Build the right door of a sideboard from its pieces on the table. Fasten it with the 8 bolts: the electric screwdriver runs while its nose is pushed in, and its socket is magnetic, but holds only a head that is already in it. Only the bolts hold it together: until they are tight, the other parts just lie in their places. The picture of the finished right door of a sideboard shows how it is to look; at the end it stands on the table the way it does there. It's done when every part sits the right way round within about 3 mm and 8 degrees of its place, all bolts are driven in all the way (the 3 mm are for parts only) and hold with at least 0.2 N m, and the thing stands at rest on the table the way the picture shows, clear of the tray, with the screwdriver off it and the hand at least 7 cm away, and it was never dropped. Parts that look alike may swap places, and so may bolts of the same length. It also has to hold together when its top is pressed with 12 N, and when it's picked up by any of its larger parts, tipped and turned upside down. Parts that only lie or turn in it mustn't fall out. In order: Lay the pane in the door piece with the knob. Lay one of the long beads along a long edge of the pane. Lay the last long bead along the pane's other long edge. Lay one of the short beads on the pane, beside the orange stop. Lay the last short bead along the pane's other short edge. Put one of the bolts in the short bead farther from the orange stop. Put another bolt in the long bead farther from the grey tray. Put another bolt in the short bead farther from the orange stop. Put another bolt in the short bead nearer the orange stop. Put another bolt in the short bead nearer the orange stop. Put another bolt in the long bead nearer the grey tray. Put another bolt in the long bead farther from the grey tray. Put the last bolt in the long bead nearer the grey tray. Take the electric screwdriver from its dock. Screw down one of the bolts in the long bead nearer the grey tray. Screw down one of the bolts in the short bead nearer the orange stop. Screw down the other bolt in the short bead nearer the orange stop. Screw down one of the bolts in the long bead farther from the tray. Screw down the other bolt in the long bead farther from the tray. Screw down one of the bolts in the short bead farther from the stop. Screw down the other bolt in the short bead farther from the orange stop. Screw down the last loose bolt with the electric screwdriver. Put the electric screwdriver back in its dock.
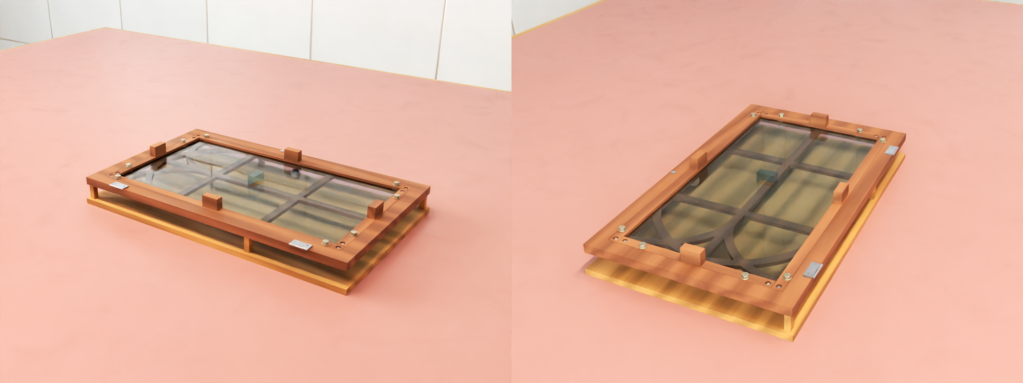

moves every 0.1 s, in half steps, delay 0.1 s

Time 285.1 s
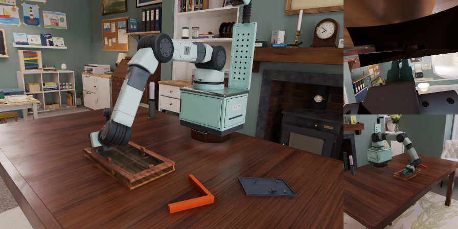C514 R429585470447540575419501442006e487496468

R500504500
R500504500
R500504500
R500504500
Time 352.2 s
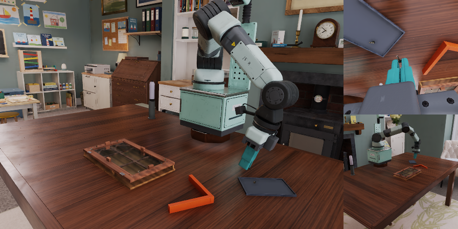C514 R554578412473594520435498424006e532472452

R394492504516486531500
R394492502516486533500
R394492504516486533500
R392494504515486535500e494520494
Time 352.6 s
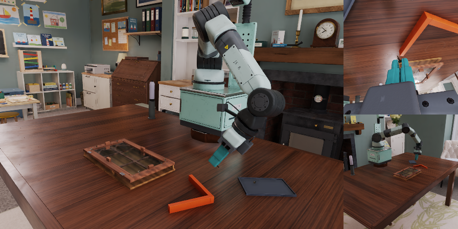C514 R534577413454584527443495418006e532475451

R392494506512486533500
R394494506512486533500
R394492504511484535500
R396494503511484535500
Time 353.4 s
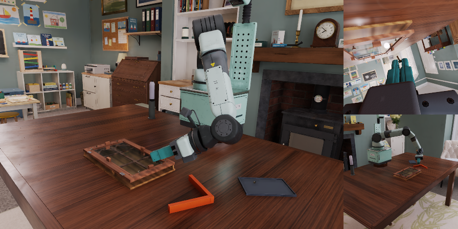C514 R486574416413544524467487406006e530483449

R426522505501494512500e470534500
R446536504
R470540502
R488536501
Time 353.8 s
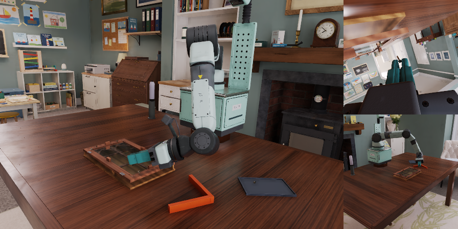C514 R470579416408534521473486405006e525491449

R498524500
hold
hold
R500500500
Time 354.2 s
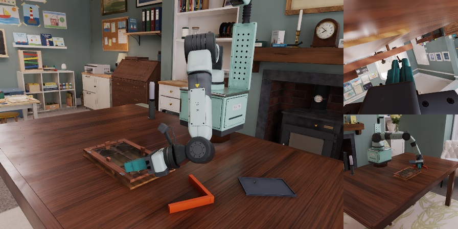C514 R469584417408534521473486405006e524495449

hold
R500500500500500502500
hold
hold
hold
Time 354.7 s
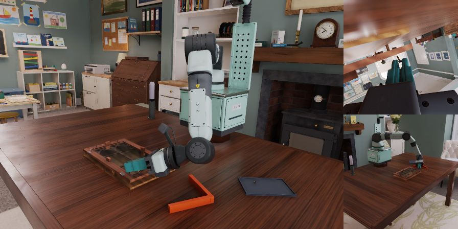C514 R469584417408534521474486405006e524496449

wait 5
R500502500
R500504500
R500506500
hold
R500504500
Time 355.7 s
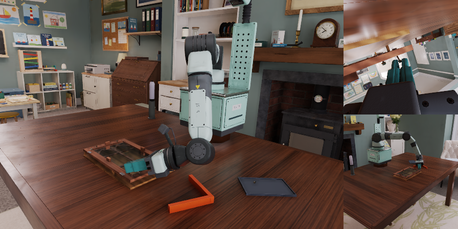C514 R469585417408534521473486405006e525496449

R500504500
hold
R500502500
hold
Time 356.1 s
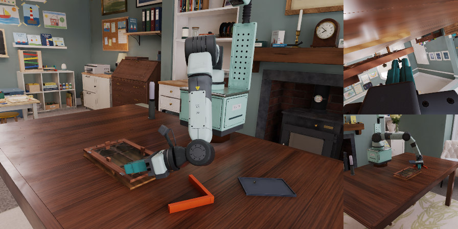C514 R469585417408533521473486405006e525497449

hold
hold
hold
hold
hold
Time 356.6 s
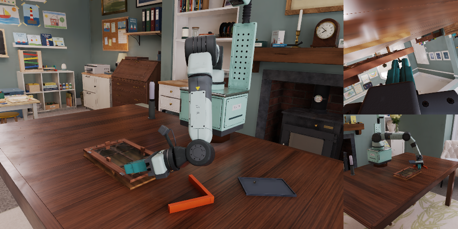C514 R469585417408533521473486405006e525497448

R500500500
R500496502
R500494502
hold
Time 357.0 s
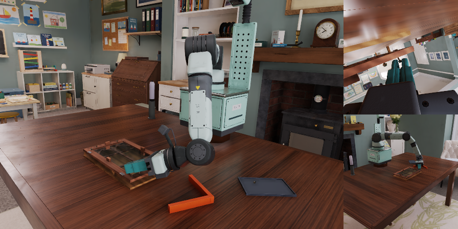C514 R469585417408534520474486405006e525497449

hold
R500502500
hold
R500504500
R500504500
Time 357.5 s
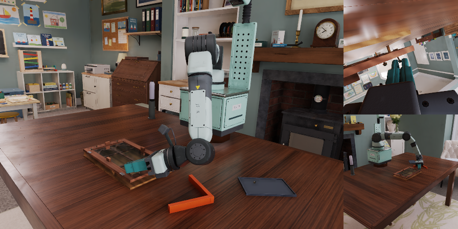C514 R469585417408534521473486405006e525496449

R500504500
hold
hold
hold
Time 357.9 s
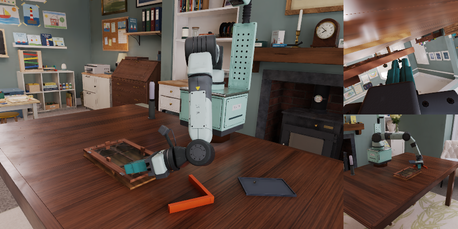C514 R469586417408534520474486405006e525497448

hold
hold
hold
hold
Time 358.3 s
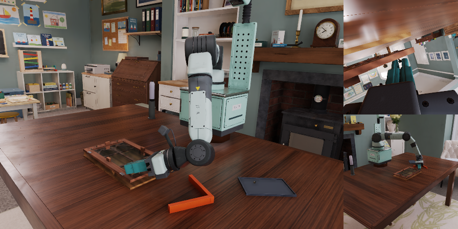C514 R469586417408534520474486405006e525497448

hold
hold
hold
hold
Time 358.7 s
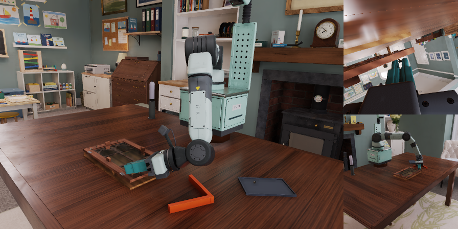C514 R469586417408534520474486405006e525497448

hold
hold
R500502500
R500502500500500500514
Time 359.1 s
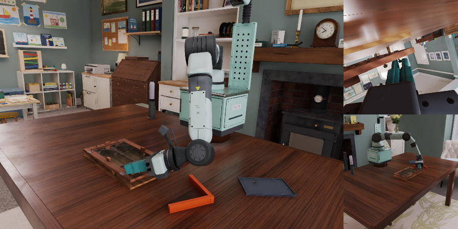C514 R469586417408534520474486405006e525497448

R500502500500500500505
hold
hold
R500498500
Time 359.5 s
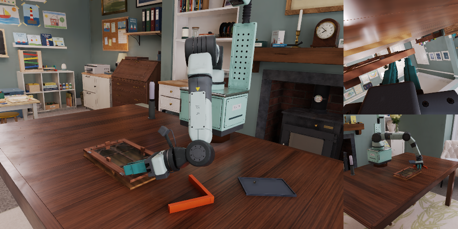C514 R469586417408534520474486405011e525497448

R502486500
R506470500500498498500
R528464500499494492500
R556470502499490488500
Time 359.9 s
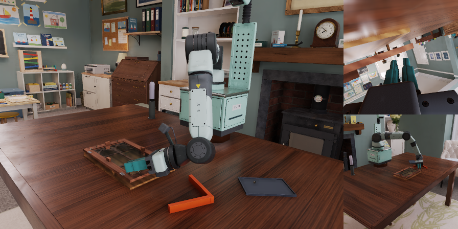C514 R470583417408534520474486404011e525494449

R572480501499484482500
R572490501498478476500
R570498501500474472500e501436516
R570504503502474472507
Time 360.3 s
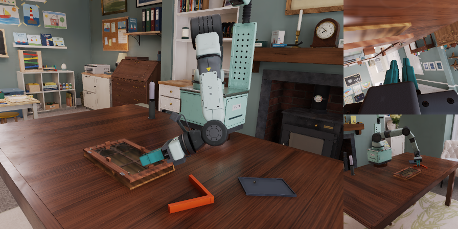C514 R483578417411546509484487402011e528480450

R570504501502474472500
R570504501502474472500
R566504503504476474500
R568504503506474473500
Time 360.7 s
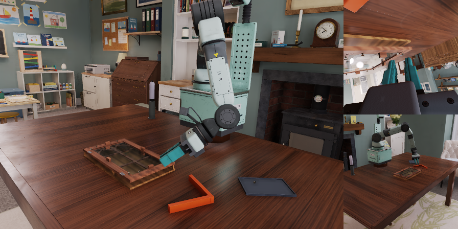C514 R498579417422563493501490400018e529469454

R568504501508472473500
R568504501508474473500
R570502501508474473500e485474517
R566502503510474475500
